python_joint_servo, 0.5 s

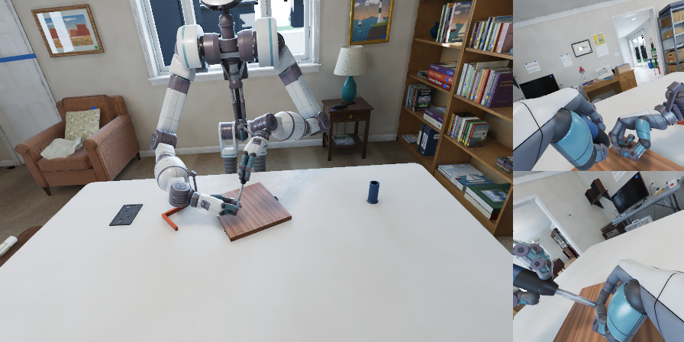R joints 28 24 -36 79 102 -54 -7, 583 31 62, -46 80 -39, 87 49 -2, 0, tips 24 50 133, 28 66 135, 9 55 84. L joints 8 30 -28 129 2 -57 46, 541 67 179, 34 -30 -89, -93 4 -37, 21, tips 21 -36 153, 34 -79 154, 9 -77 154. Torso joints 564. Base. Camera 1546 199 760, -87 -7 -49, -4 100 -9
right.servo_j([0.496, 0.425, -0.629, 1.380, 1.786, -0.939, -0.124])
right.gripper.move(0.000)
right.move_thumb(0.024, 0.050, 0.133)
right.move_index(0.028, 0.066, 0.135)
right.move_middle(0.009, 0.055, 0.084)
left.servo_j([0.141, 0.516, -0.492, 2.258, 0.028, -0.991, 0.807])
left.gripper.move(0.021)
left.move_thumb(0.021, -0.036, 0.153)
left.move_index(0.034, -0.079, 0.154)
left.move_middle(0.009, -0.077, 0.154)
torso.move(0.564)
base.move(0.000, 0.000, 0.000)

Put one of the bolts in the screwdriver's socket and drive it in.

right.servo_j([0.491, 0.434, -0.633, 1.410, 1.775, -0.929, -0.098])
right.move_thumb(0.025, 0.053, 0.132)
right.move_index(0.028, 0.064, 0.135)
left.servo_j([0.141, 0.516, -0.492, 2.260, 0.028, -0.992, 0.807])
left.gripper.move(0.007)
left.move_thumb(0.024, -0.067, 0.142)
left.move_index(0.031, -0.059, 0.147)
left.move_middle(0.008, -0.064, 0.149)
